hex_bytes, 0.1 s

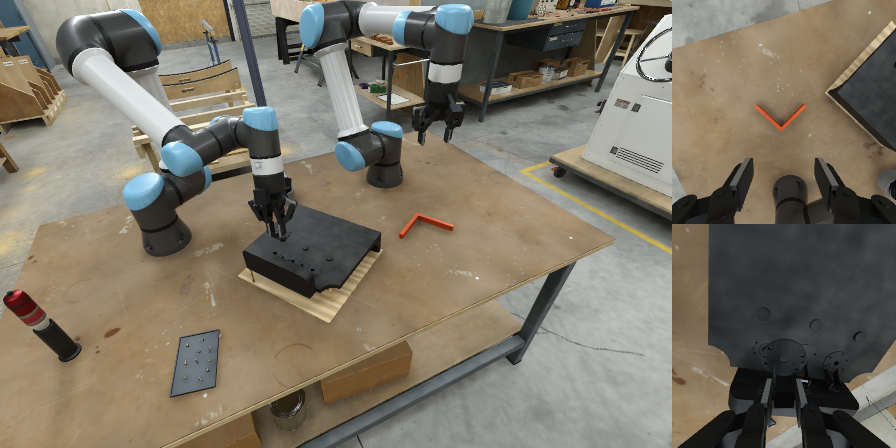R -184 547 678, 1 97 -26, 95 -9 -29, 22. L 248 394 852, -1 100 1, -99 -1 -16, 64. Camera 724, -3 63 78, 100 5 0

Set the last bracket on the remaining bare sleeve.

7E27C987E83A7D37F3FFB800801800800800800414
